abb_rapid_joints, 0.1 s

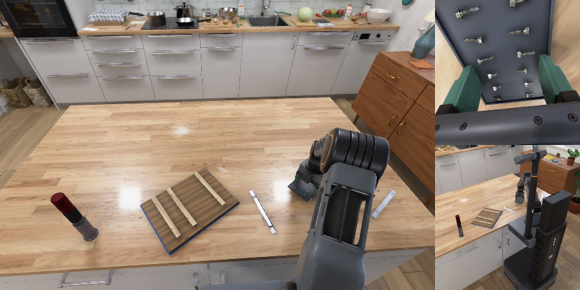R joints 28 51 85 0 43 28, 525 -243 31, 0 0 -100, -82 -57 0, 73. Torso joints 469. Base. Camera 24 160 743, 73 -5 -68, -7 -100 0
MoveAbsJ [27.6,51.4,85.4,-0.1,42.9,27.8], vmax, fine, tool0;
g_MoveTo 73.4;
Set_torso [469.2];
Set_base [0.0,0.0,0.0];

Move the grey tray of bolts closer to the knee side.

MoveAbsJ [28.2,46.1,95.8,-0.1,37.9,21.1], vmax, fine, tool0;
g_MoveTo 94.0;
